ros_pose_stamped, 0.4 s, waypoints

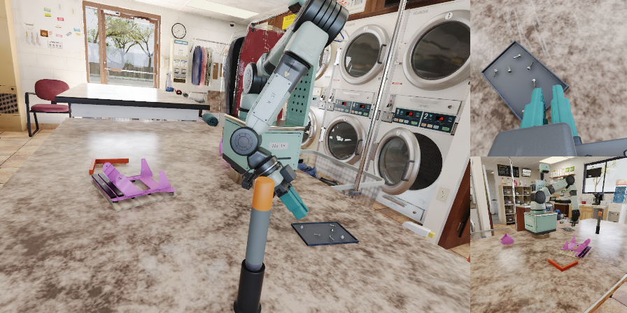R 84 388 75, -52 50 -69, 74 67 -6, 11. Camera 500 835 371, -42 -86 -28, -91 41 10
pose: {position: {x: 0.0843, y: 0.3880, z: 0.0748}, orientation: {x: -0.383, y: -0.836, z: -0.131, w: 0.369}}
gripper: {position: 0.0114}

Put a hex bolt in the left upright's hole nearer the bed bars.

pose: {position: {x: -0.0129, y: 0.3874, z: 0.0460}, orientation: {x: -0.230, y: -0.860, z: -0.119, w: 0.440}}
